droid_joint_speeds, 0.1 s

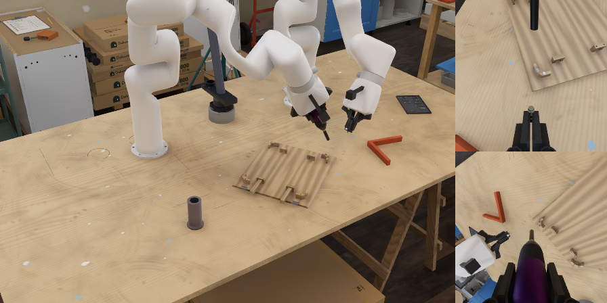R joints -2 12 32 108 32 57 25, 493 21 245, -14 55 -83, -26 -83 -50, 35. L joints 13 -6 -12 150 56 40 -119, 440 234 110, 15 -56 -82, -97 -26 0, 2. Camera 1516 -924 983, -71 45 -54, 53 85 0

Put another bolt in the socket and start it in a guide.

[0.02, 0.05, 0.01, 0.05, 0.06, -0.08, -0.03, 0.99, 0.29, 0.34, 0.30, -0.23, 0.46, -0.30, 0.07, 1.00]
